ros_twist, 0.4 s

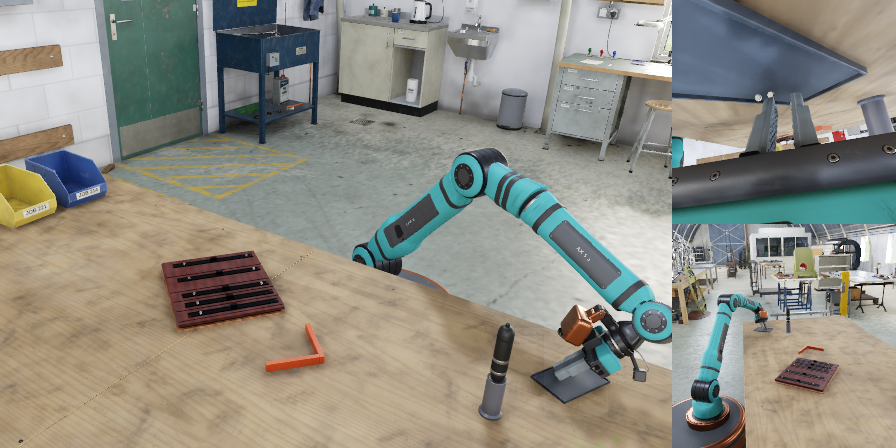R 492 692 24, 26 -66 -70, 94 35 0, 16. Base. Camera 1671 808 858, -77 -47 -43, -54 84 5

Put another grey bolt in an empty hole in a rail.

twist: {linear: {x: -0.002, y: 0.011, z: 0.001}, angular: {x: 0.00, y: 0.00, z: 0.00}}
gripper: {position: 0.016}
cmd_vel: {linear: {x: 0.000, y: 0.000}, angular: {z: 0.000}}
